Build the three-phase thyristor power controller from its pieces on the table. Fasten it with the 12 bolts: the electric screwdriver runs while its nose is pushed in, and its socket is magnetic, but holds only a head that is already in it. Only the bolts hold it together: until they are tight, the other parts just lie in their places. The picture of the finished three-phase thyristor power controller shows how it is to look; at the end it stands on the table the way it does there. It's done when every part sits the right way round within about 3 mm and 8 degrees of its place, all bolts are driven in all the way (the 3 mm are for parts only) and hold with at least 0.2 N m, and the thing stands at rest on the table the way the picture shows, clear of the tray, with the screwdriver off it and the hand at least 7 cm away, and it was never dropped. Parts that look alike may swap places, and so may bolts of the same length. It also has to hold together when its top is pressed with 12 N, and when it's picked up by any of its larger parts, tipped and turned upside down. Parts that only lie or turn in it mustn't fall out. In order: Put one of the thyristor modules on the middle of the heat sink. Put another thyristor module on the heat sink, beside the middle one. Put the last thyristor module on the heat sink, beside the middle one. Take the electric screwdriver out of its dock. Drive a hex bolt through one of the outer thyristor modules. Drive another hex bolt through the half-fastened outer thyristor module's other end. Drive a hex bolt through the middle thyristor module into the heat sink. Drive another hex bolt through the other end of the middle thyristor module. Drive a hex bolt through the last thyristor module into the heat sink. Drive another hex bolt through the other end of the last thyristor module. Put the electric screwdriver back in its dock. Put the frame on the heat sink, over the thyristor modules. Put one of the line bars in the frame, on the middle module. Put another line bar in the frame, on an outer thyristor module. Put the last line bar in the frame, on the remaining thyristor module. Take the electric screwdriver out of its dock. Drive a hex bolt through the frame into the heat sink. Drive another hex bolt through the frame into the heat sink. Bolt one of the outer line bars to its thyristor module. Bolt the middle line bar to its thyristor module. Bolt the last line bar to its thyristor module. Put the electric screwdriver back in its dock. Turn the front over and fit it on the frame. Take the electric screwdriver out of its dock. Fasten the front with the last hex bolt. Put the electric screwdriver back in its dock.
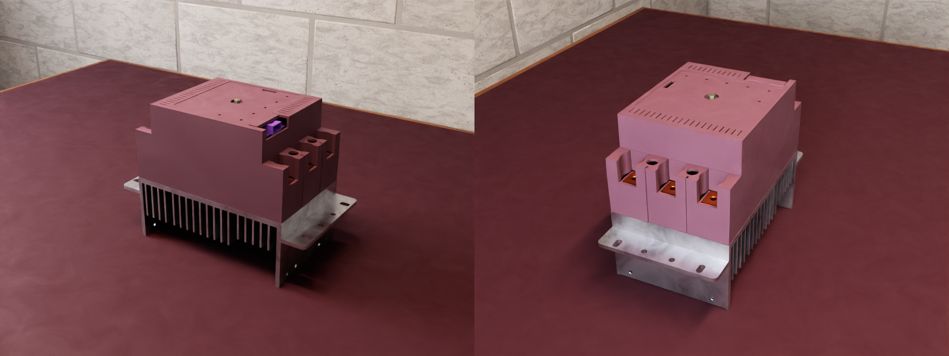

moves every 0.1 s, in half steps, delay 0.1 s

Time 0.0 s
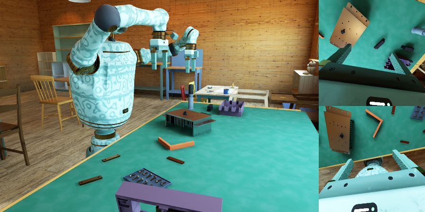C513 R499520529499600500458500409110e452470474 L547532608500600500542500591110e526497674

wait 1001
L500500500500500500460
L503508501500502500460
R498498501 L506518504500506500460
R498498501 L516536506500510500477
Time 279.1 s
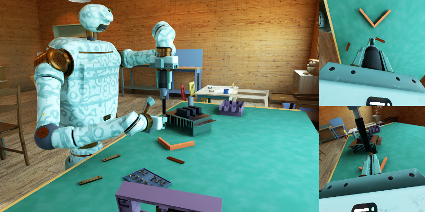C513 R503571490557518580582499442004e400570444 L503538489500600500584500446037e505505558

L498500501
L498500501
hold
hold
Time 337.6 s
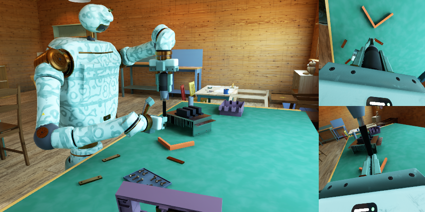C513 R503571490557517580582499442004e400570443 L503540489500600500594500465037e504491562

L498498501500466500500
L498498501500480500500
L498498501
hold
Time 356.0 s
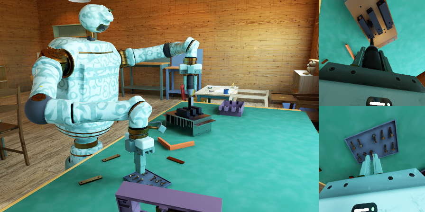C513 R479601431500600499561499421009e407541423 L538550551500600500600500491037e515498619

R492522497 L498510501
R493524499 L498510501
R495522498 L498508501
R496518500 L498506501
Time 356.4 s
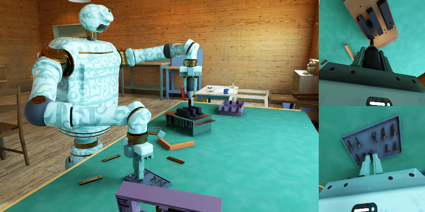C513 R478605431499600500561500421009e407542423 L538552551500600500600500491037e515500620

R498514501 L497504499
R500508500
L498498501
R500500500
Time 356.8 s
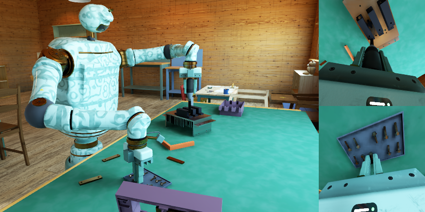C513 R478609430499600500561500421009e406544424 L538554551500600500600500491037e516501619

R498500501500498500491
hold
hold
hold
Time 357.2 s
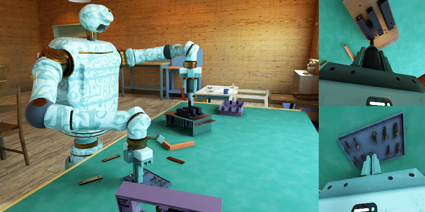C513 R478609430499600500562500422004e406544424 L538554551500600500600500491037e516501620

R500498500
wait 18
L500500500
L500504500
L498508501
L498510501
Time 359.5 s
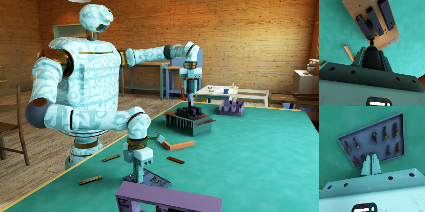C513 R478609430499600500562500422004e407544424 L538555551500600500600500491037e516501619

L498510501
L498510501
L498512501
L500512500
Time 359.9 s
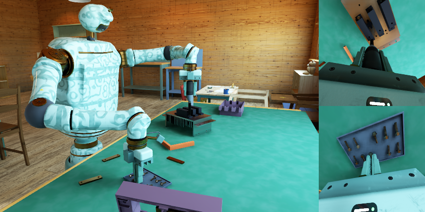C513 R478609430499600500562500422004e407544424 L538557551501600500600499491037e516503620

L500508500
hold
L498508501
L498510501
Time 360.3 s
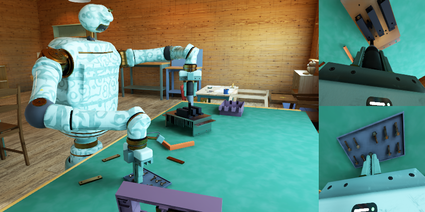C513 R478609430499600500562500422004e407544424 L538558551501600500600499491037e516503619

hold
L500510500
hold
hold
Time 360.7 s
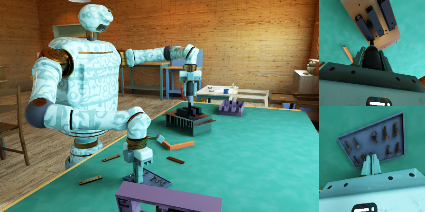C513 R478609430499600500562500422004e407544424 L538558551500600500600500491037e516503619

L498510501
hold
L500510500
L500510500
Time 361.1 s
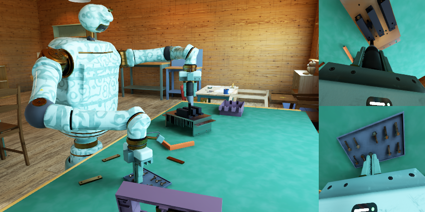C513 R478609430499600500562500422004e407544424 L538558551501600500600499491037e516503619

hold
L498510501
hold
L498510501
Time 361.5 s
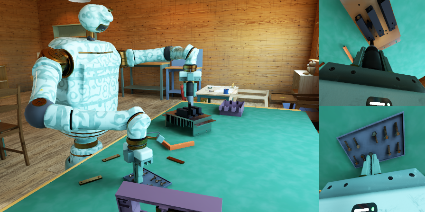C513 R478609430499600500562500422004e407544424 L538558551501600500600499491037e516503619

L500510500
hold
L498512501
hold
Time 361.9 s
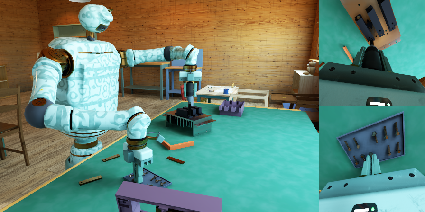C513 R478609430499600500562500422004e407544424 L538559551500600500600500491037e516504619

hold
L500510500
hold
hold
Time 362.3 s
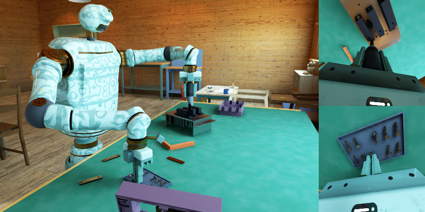C513 R478609430499600500562500422004e407544424 L538559551501600500600500491037e516504619

L498510501
L498512501
hold
hold
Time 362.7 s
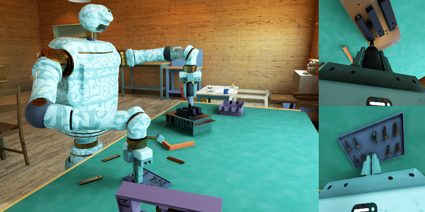C513 R478609430499600500562500422004e407544424 L538559551501600500600499491037e516504619

hold
hold
hold
L500510500
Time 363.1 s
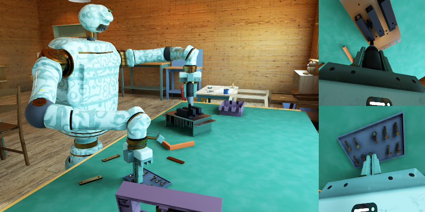C513 R478609430499600500562500422004e407544424 L538559551501600500600499491037e516504619

hold
L498512501
hold
hold
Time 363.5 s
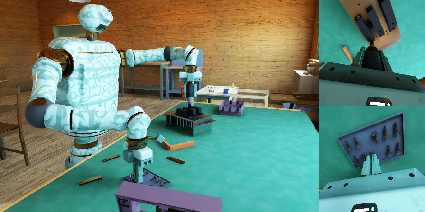C513 R478609430499600500562500422004e407544424 L538559551501600500600499491037e516504619

hold
hold
hold
hold
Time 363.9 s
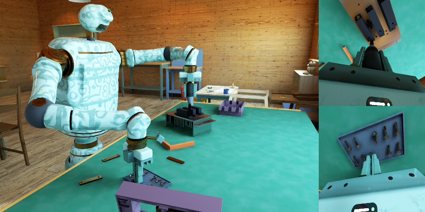C513 R478609430499600500562500422004e407544424 L538559551501600500600499491037e516504620

hold
hold
hold
Le502520499
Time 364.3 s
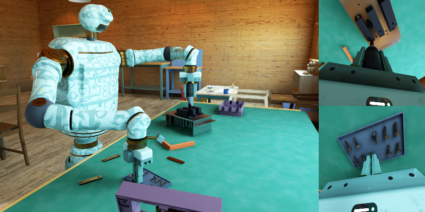C513 R478609430499600500562500422004e407544424 L538559551501600500600499491037e516504620

hold
hold
hold
hold
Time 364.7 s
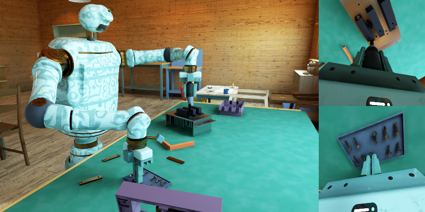C513 R478609430499600500562500422004e407544424 L538559551501600500600499491037e516506620

hold
hold
hold
hold
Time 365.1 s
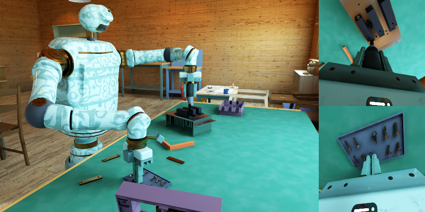C513 R478609430499600500562500422004e407544424 L538559551501600500600499491037e516506620

hold
hold
hold
hold
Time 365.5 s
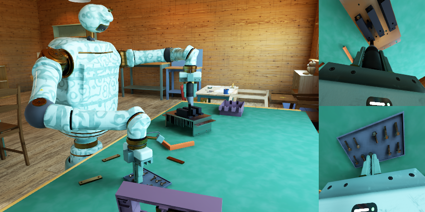C513 R478609430499600500562500422004e407544424 L538559551501600500600499491037e516506620

hold
hold
hold
hold
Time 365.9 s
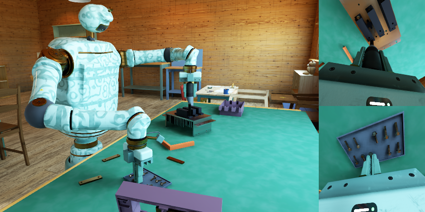C513 R478609430499600500562500422004e407544424 L538559551501600500600499491037e516506620

hold
hold
R500496500 L500508500
R501488502 L498502501
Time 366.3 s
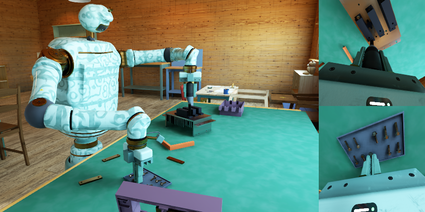C513 R478609430499600500562500422004e407544424 L538559551501600500600499491037e516506620

R504476509505500496500 L498490501
R509464520511498491500 L498474501
R515456535522494484500 L497456497
R519454550530492478500 L492442492
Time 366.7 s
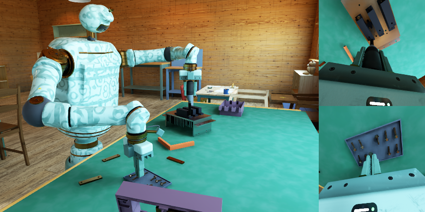C513 R480603434504600506563502422004e405542423 L538555551500600500600500491037e516504620

R522460560535490474500 L483450481500504500500
R525462568538490471500 L474460465500506500500
R525464570539490470500 L465470450500508500500
R523462569540490467500 L455478435500512500500
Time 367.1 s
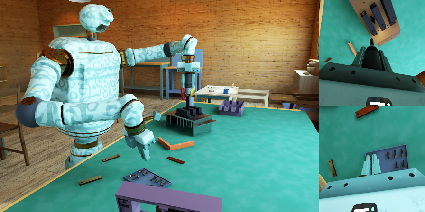C513 R485594447523592532570508429004e401543422 L534546545500600500599500488037e516498616

R523462569540492466500 L447482427500514500500
R525462568538492466500 L443482422500514500500
R525462568537492465500 L443484422500512500500
R525460568537494465500 L445486421498512501500
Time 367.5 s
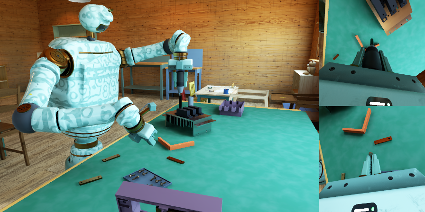C513 R491585462540571558576509436004e397548424 L522542528500600500597500478037e516493602

R525458568537494465500 L446484421498514501500
R525458568537494465500 L447484423498514501500
R523460564533496466500 L448484424500512500500
R524464561530498468500 L447484423500512500500
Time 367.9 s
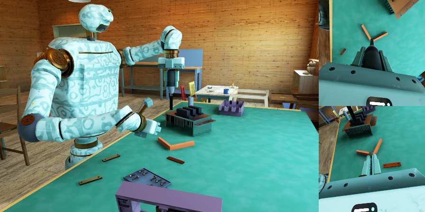C513 R497576477552540575581504441004e396558430 L510539511499600500595501468037e514490585

R521472554524500475500 L449484426497512499500
R520482546515500485500 L453486435497512499500
R516492537509500492500 L464490452498510501500
R512498523 L476492469
